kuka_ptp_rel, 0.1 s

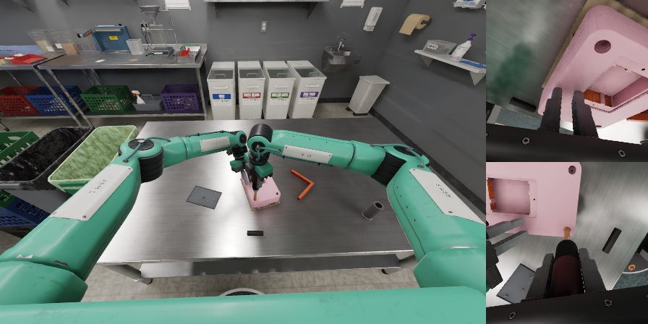R joints 75 28 -83 105 -102 94 136, 531 -68 191, -2 0 -100, -87 -50 1, 30. L joints 78 4 -104 52 120 -78 -109, 618 -45 85, -43 -25 -87, 50 -87 0, 14. Torso joints 676. Base. Camera 137 -3 709, 70 -2 -72, -3 -100 0

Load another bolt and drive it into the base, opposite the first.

R: PTP_REL {A1 0.00, A2 -0.07, A3 -0.05, A4 0.10, A5 -0.19, A6 0.01, A7 0.16}
R: GRIP(9.6)
